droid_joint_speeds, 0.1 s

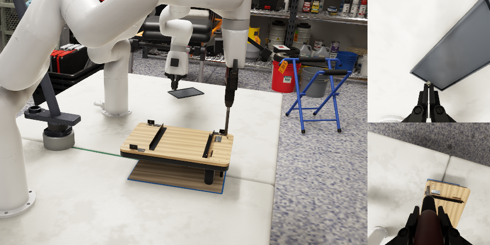R joints 18 34 34 67 -19 82 34, 543 72 278, 3 2 -100, 26 -97 -2, 34. L joints 18 34 -83 141 47 62 -11, 220 623 51, 1 -27 -96, 100 1 0, 2. Camera 670 -1010 610, -22 89 -40, 96 26 5

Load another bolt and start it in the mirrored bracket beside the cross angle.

[-0.01, -0.01, 0.00, 0.06, 0.00, -0.05, 0.01, 1.00, 0.23, -0.04, -0.25, 0.00, -0.11, 0.10, 0.09, 1.00]
